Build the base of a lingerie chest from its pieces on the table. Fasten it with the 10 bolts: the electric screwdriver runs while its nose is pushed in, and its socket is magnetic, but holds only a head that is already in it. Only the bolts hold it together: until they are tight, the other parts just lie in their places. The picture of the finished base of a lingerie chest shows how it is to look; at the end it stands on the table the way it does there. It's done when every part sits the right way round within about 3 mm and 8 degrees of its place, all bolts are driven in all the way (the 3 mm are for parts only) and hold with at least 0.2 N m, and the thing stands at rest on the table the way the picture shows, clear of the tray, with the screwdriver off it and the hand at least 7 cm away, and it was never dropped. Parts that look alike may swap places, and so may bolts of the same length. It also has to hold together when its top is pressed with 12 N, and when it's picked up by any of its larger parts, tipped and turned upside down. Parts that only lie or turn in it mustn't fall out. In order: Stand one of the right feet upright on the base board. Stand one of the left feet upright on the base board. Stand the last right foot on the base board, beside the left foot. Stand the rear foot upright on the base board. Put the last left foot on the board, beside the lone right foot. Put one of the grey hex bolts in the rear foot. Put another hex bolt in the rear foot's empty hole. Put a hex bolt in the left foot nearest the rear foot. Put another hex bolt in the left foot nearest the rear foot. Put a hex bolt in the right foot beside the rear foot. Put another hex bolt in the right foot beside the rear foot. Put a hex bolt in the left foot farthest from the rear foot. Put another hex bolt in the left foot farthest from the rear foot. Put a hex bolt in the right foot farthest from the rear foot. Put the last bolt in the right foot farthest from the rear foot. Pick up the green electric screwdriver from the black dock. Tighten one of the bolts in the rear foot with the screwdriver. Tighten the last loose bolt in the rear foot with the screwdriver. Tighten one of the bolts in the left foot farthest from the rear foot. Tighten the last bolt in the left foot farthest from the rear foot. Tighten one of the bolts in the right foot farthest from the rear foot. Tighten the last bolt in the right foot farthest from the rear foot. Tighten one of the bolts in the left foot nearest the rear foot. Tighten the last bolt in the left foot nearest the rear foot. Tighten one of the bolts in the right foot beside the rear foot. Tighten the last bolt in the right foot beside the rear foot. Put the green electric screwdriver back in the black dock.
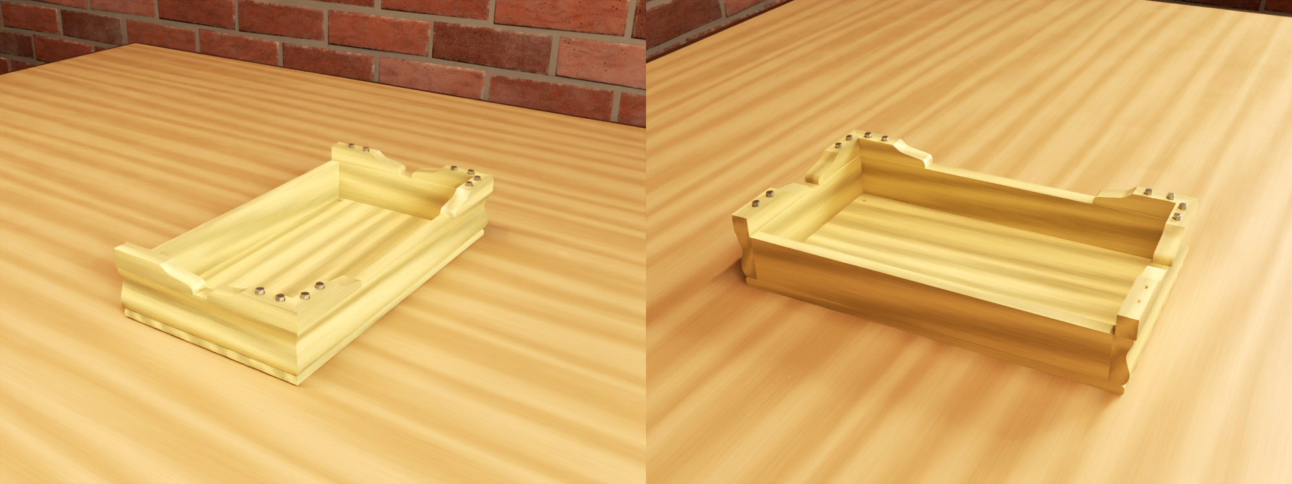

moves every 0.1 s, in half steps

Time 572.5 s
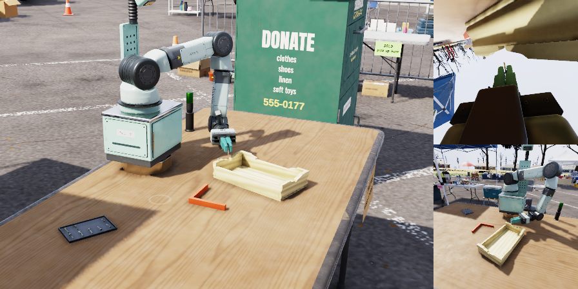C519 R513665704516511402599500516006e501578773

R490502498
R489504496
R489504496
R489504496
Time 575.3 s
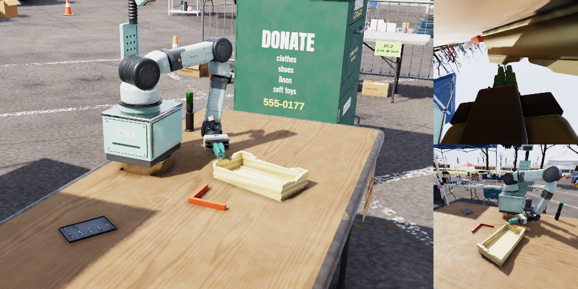C519 R507670702516510402599500516006e501584775

R502502500
R500504500
R500504500
R500506500
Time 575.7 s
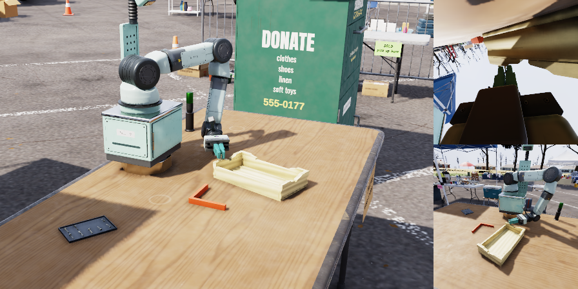C519 R507671702516510402599500516006e501585774

hold
R498504502
hold
R500500500
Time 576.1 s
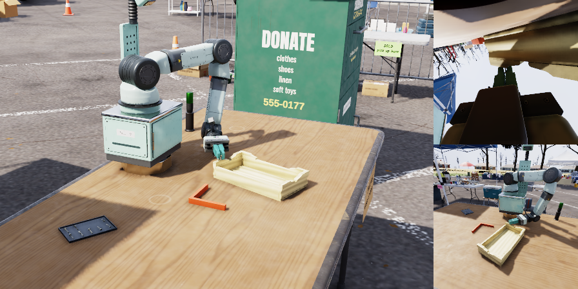C519 R507672702516511402599500516006e501586775

hold
hold
hold
hold
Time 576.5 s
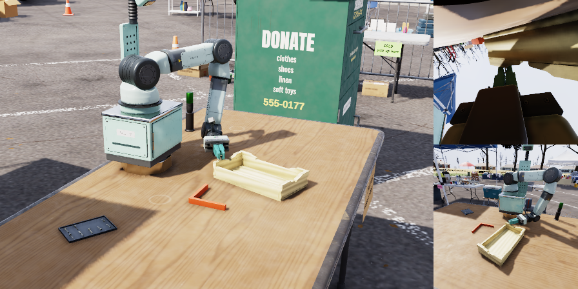C519 R507672702516510402599500516006e501585775

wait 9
R500500500500500500515
R500500500500500500504
hold
hold
